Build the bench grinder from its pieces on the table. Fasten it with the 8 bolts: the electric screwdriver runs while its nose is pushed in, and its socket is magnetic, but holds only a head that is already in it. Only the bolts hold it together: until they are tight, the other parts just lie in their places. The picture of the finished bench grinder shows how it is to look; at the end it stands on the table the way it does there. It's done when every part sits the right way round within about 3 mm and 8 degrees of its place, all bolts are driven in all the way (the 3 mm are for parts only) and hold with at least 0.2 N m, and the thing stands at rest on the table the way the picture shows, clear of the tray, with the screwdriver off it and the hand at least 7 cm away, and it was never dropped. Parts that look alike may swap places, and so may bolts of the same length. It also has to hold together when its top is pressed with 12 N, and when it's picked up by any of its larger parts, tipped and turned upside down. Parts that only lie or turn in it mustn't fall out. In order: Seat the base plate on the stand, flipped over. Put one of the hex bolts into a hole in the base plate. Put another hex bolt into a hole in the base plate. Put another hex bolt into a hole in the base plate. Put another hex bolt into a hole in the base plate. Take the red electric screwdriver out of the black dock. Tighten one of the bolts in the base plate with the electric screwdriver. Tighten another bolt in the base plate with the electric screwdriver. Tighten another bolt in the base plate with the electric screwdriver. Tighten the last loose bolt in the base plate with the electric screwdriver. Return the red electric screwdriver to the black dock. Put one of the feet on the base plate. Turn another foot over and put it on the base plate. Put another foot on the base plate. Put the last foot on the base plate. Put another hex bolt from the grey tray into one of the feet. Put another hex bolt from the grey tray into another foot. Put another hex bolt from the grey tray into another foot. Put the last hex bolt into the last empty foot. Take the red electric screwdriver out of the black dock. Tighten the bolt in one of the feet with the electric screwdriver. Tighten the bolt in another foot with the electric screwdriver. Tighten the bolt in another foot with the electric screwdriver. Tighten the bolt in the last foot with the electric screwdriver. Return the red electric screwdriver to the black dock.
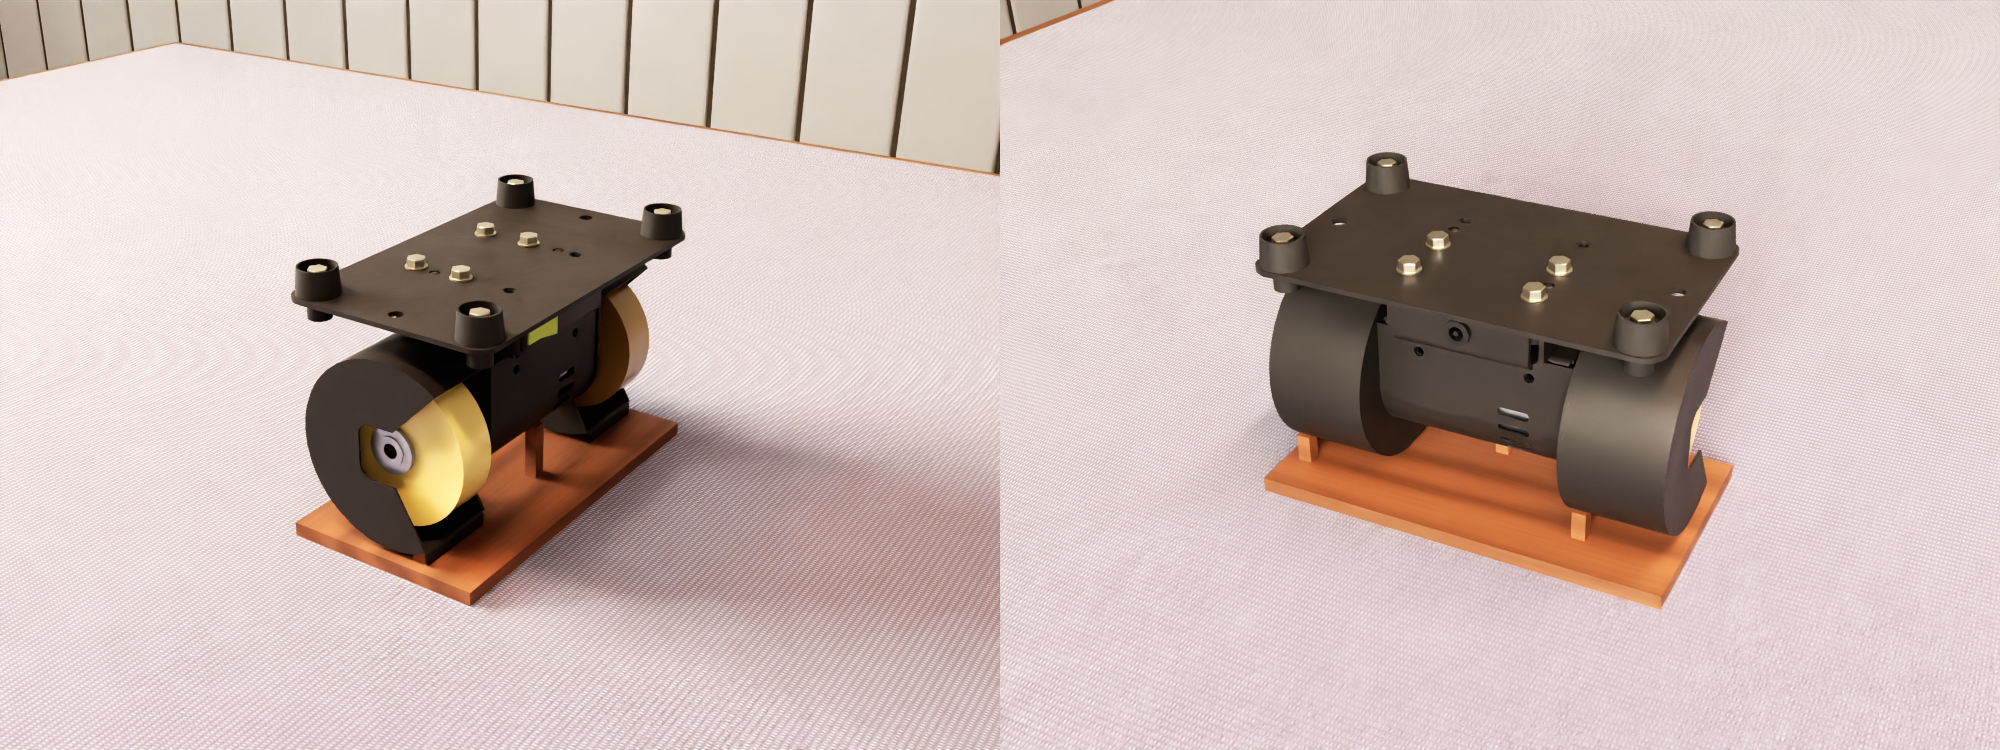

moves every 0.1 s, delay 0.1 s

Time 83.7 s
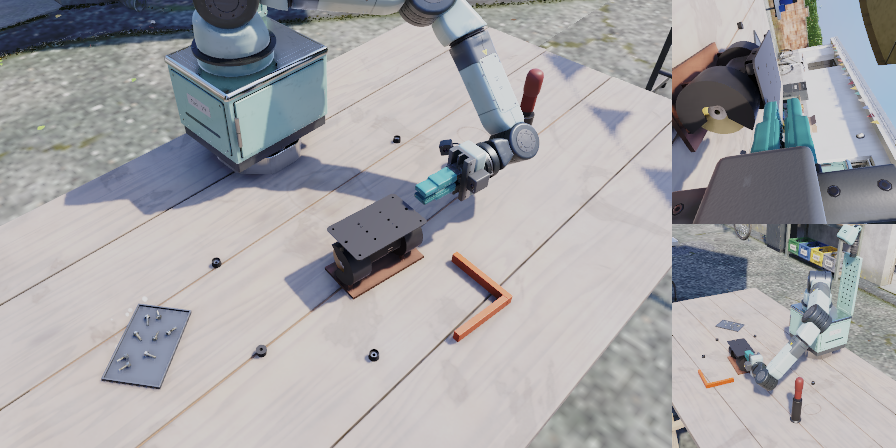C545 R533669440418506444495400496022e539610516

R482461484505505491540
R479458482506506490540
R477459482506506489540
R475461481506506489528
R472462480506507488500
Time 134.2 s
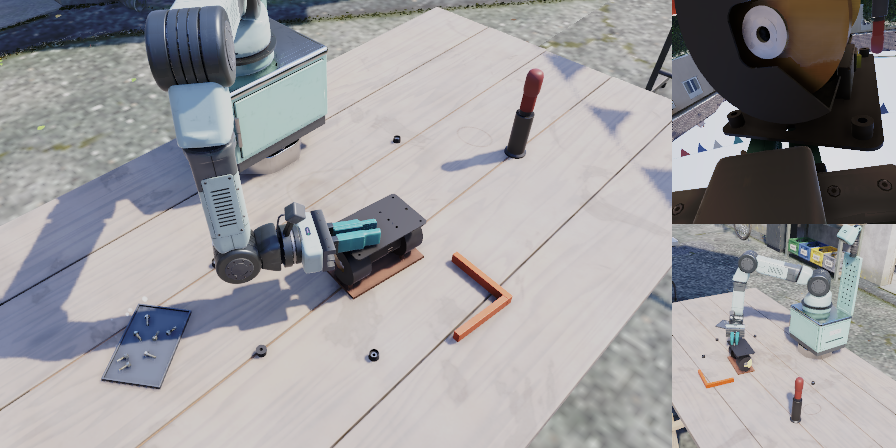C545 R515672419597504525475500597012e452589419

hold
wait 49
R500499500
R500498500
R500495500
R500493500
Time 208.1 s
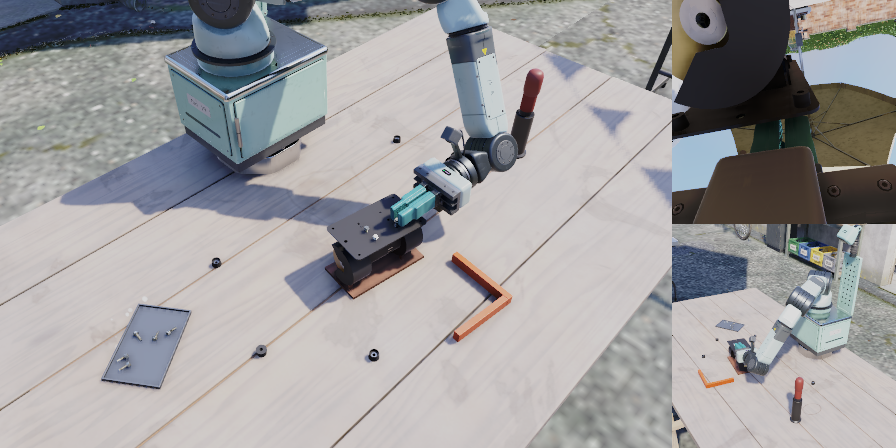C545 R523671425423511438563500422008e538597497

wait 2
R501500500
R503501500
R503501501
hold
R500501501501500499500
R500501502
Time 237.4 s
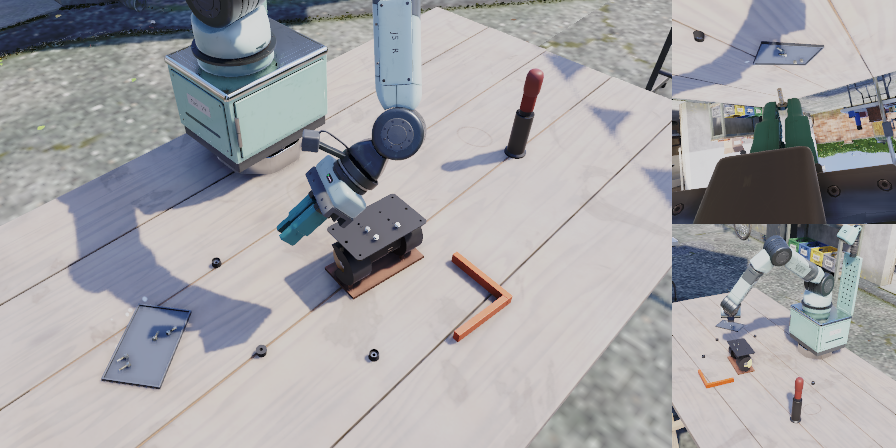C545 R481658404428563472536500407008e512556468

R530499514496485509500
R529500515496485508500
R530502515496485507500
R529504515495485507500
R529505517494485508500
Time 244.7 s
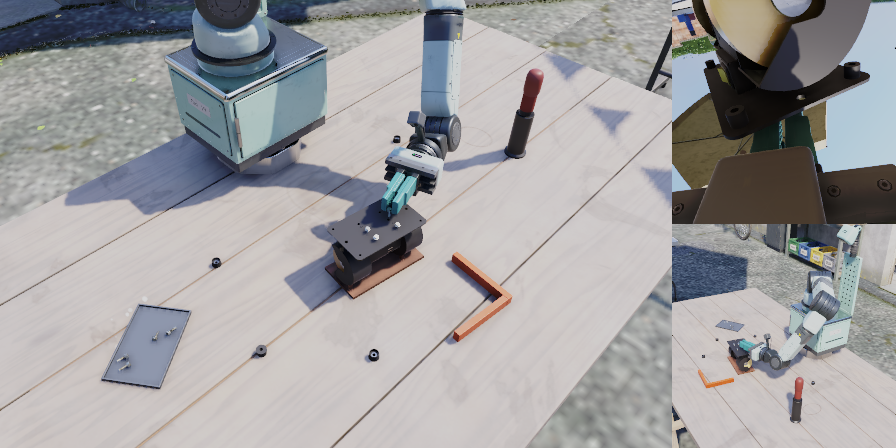C545 R520668430454498411589500454008e538600523

R500500500500500500500
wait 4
R500501500
R500502500
R500502500
R500502500
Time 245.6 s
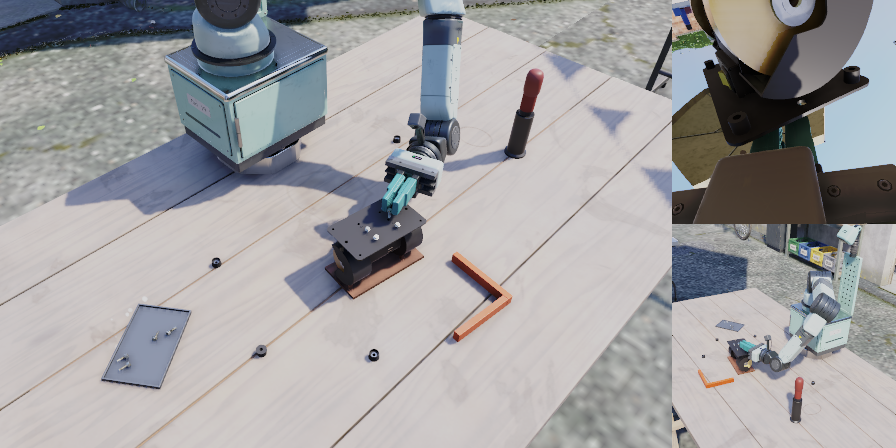C545 R520669430455497411589500455008e538601523

R500503500
hold
hold
R500501500
R500502500
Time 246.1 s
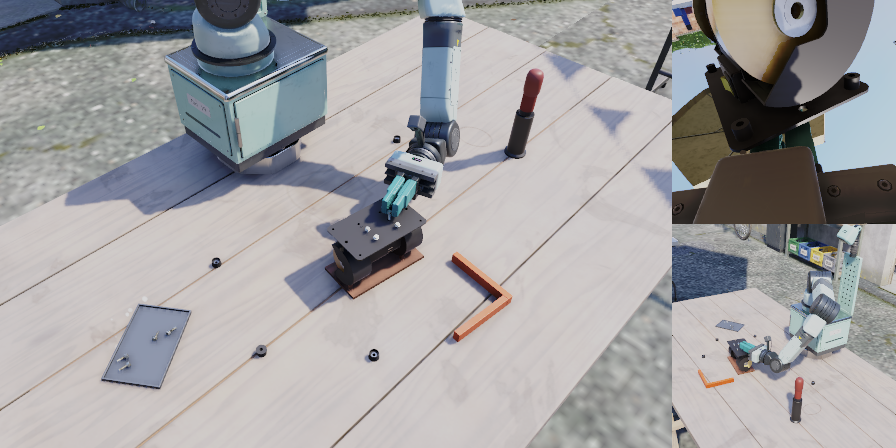C545 R520670430455497411589500454008e538601523

R500503500
R500503500
R500504500
R500500500
hold
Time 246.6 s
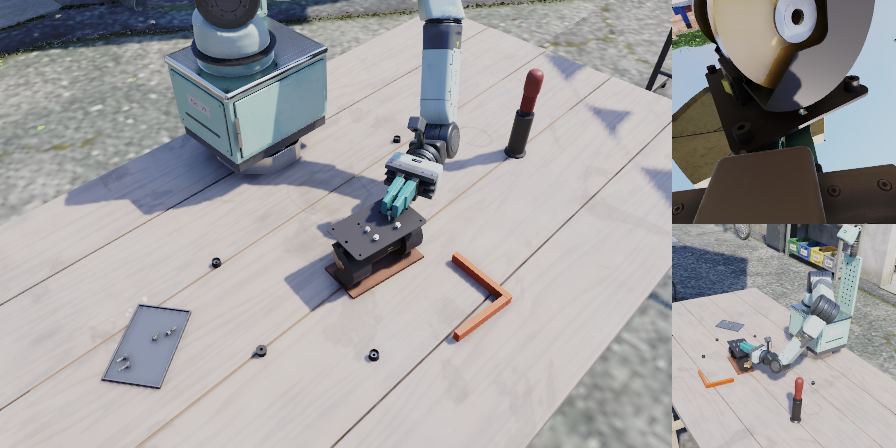C545 R520670430454496411589500454008e538602523

hold
hold
hold
hold
hold
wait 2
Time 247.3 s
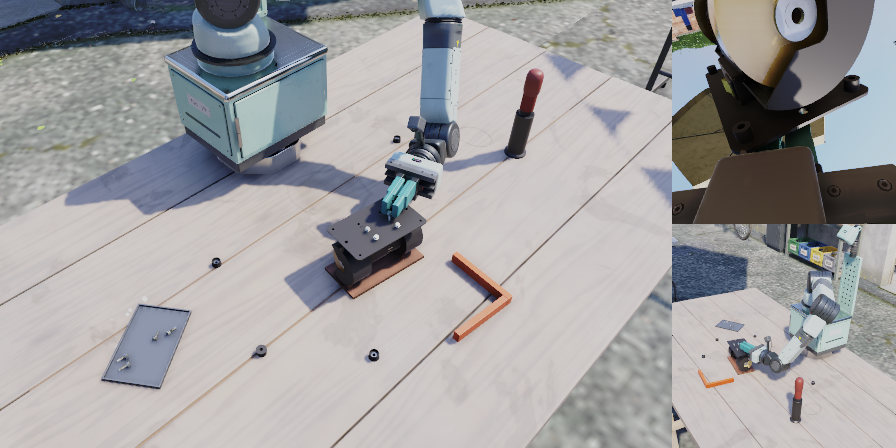C545 R520670430454497411589500454008e538602523

R500498500
R500496499
R500494499
hold
hold
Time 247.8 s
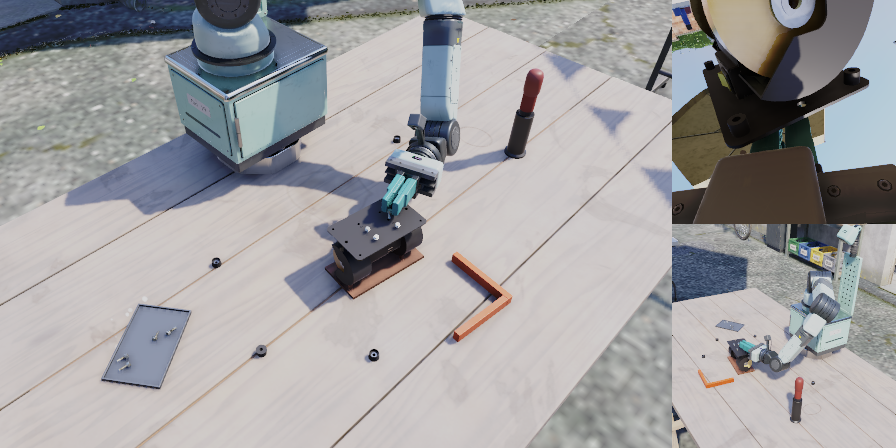C545 R520669429454497411589500454008e538600523

R500501500
R500502500
R500503500
R500503500
R500503500
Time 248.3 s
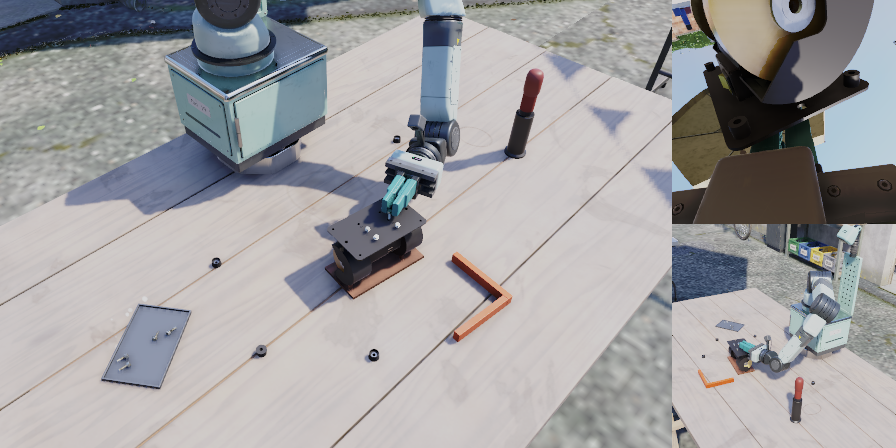C545 R520670429455497411589500454008e538601523

R500503501
hold
R500500500
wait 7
R500499500
R500497499
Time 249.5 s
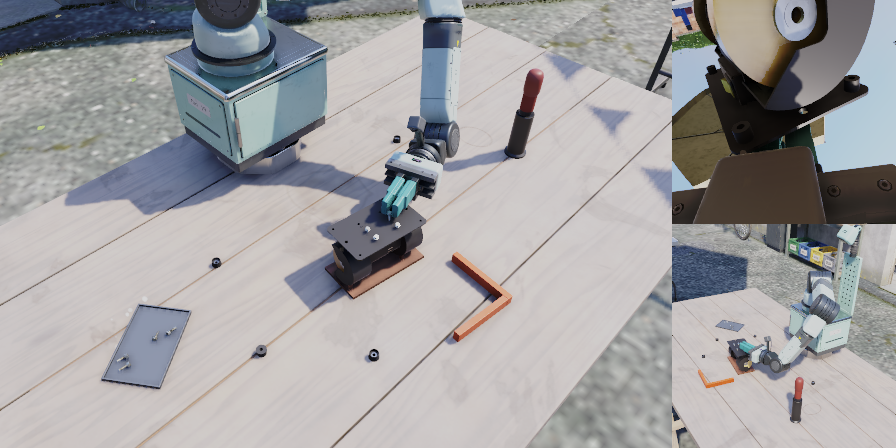C545 R520670430455497411589500454008e538602523

R500496498
R501498499
hold
R501500501
R500500501
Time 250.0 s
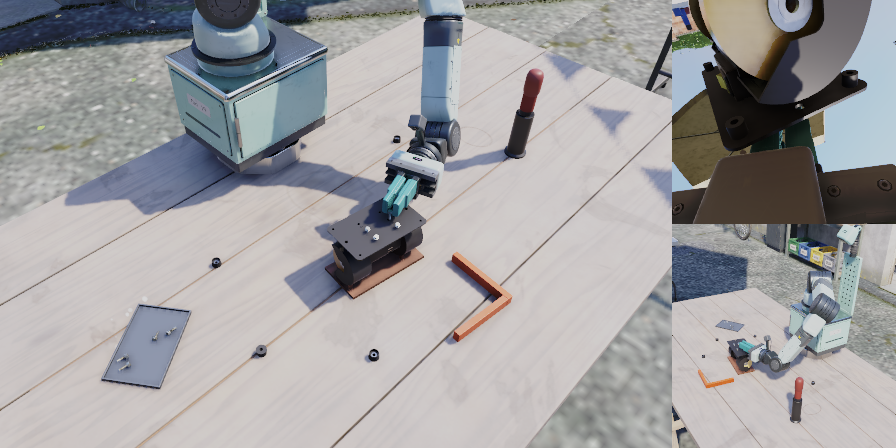C545 R520669429454497411589500454008e538601523

R499500501
hold
R499500500
R499500499
hold
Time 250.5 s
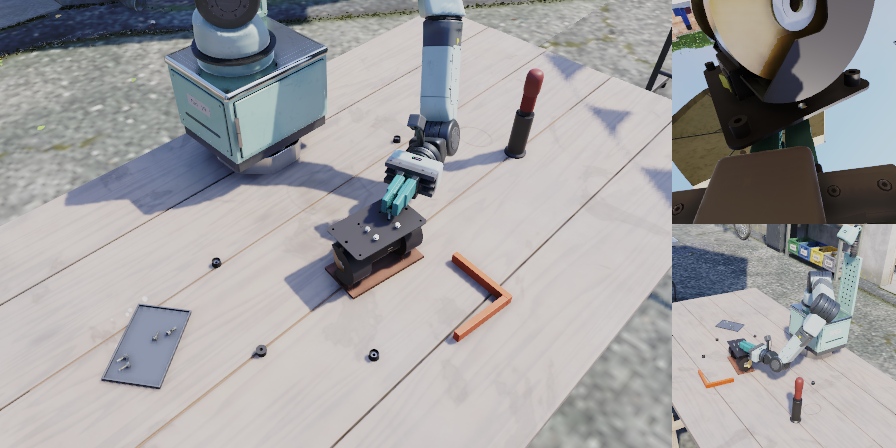C545 R520669429455497411589500455008e538601523

R500500499
R501500499
R502500500
R501500501
hold
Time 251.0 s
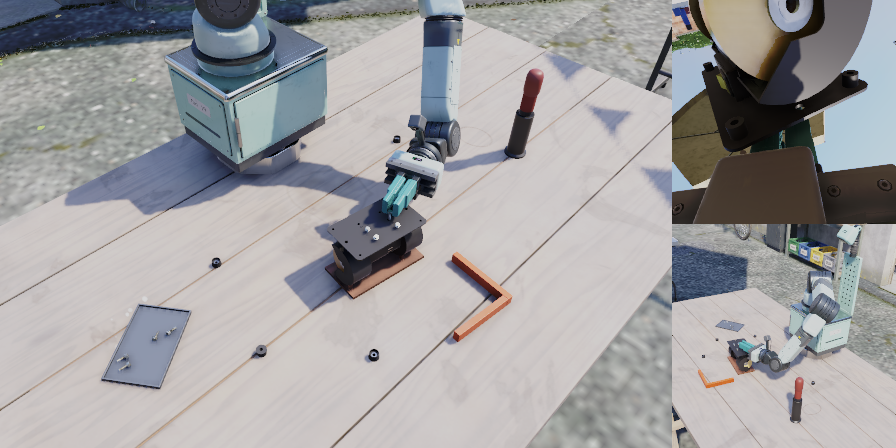C545 R520669429454497411589500454008e538601523

R499501500
R499502500
R500503500
R500503500
hold
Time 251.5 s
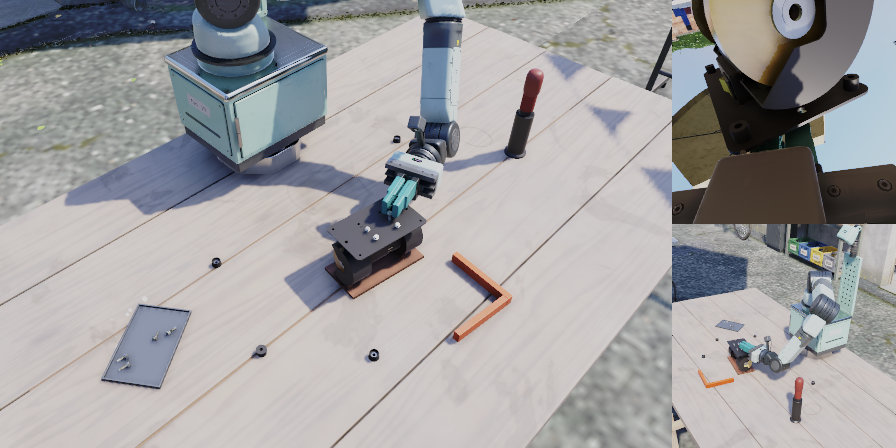C545 R520670429455497411589500454008e539602523

hold
hold
hold
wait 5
R499498501
R498496502
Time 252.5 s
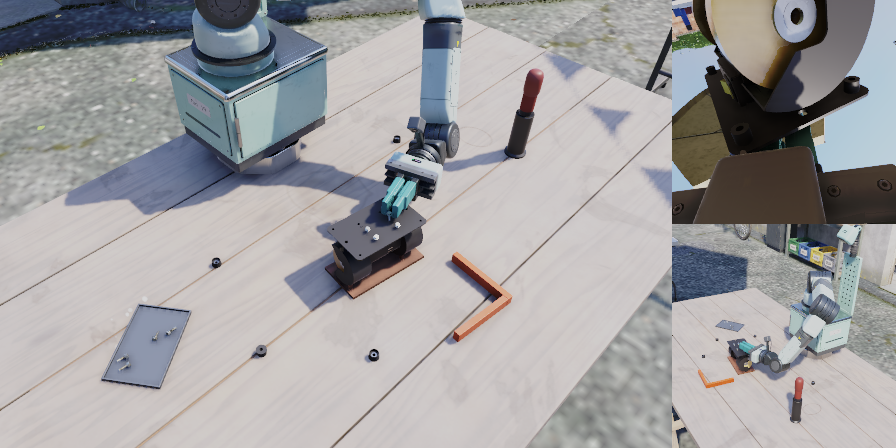C545 R520670429454497411589500454008e538602523

hold
R499498500
R499499499
R500500498
R501500498
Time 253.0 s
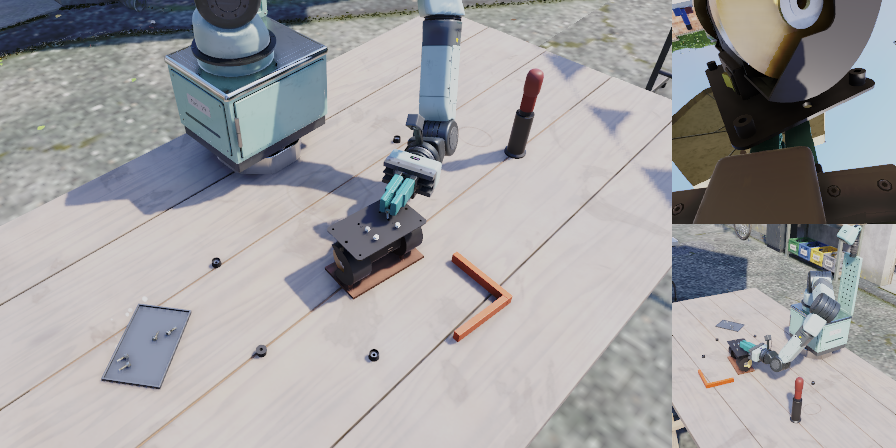C545 R519669429454497411589500454008e538601523

hold
R501500499
R502500500
hold
R501500501
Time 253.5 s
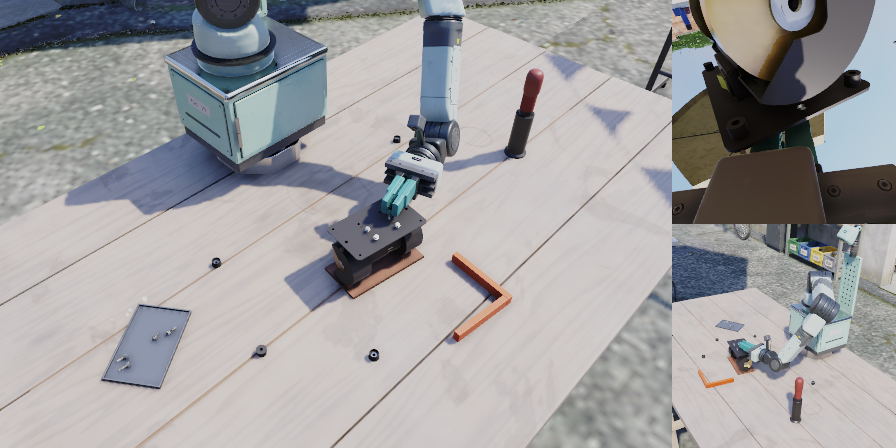C545 R520669429454497411589500454008e538601523

R501500501
R501500501
R500500502
hold
R499500501
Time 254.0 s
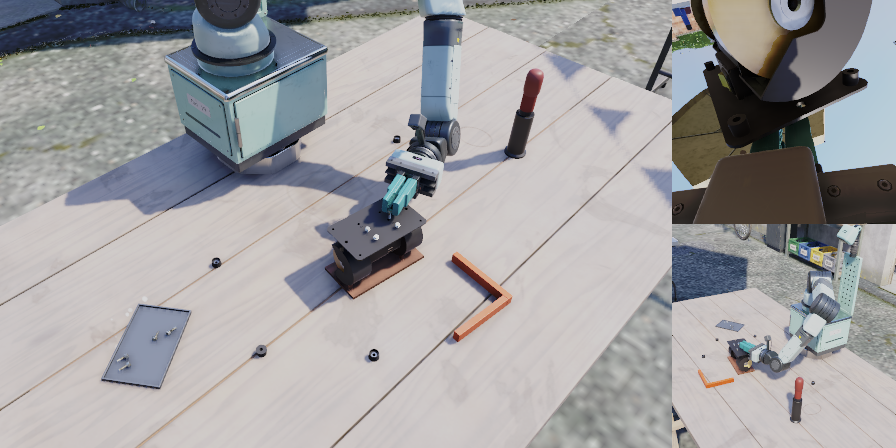C545 R520669430455497411589500455008e538601523

R498500501
hold
R499500500
R499500499
R499500498
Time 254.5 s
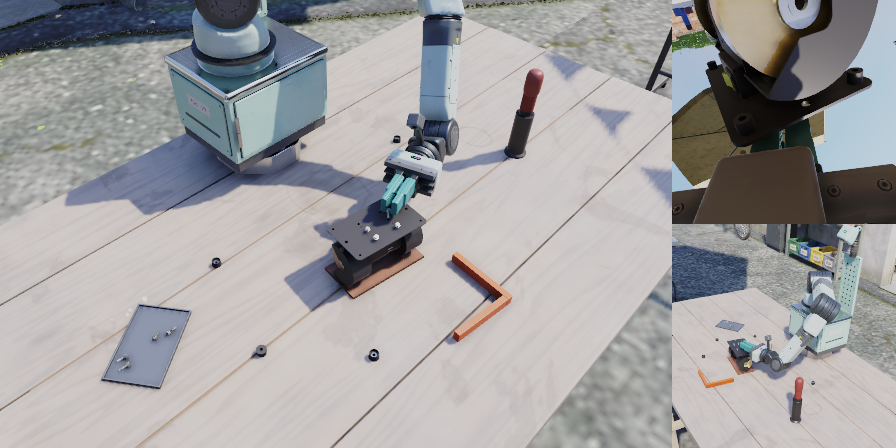C545 R519669430455497411589500455008e538601523

hold
R501500499
R502501500
R501502500
R500502500
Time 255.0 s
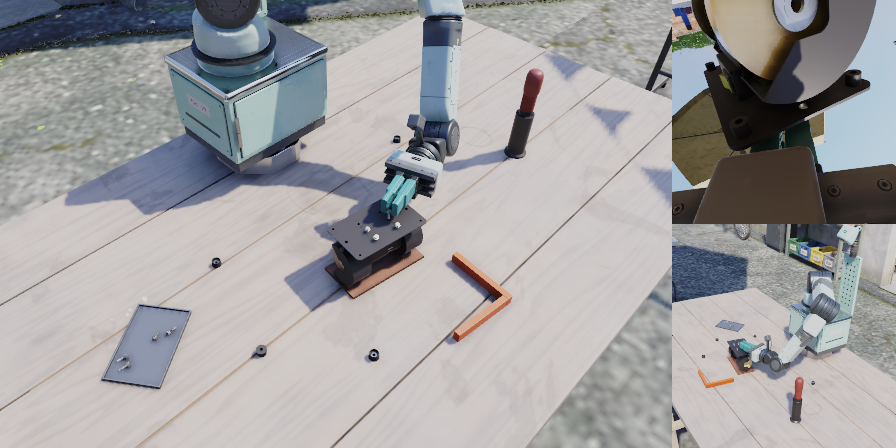C545 R520670430455497411589500454008e538601523

R500503500
hold
hold
hold
hold
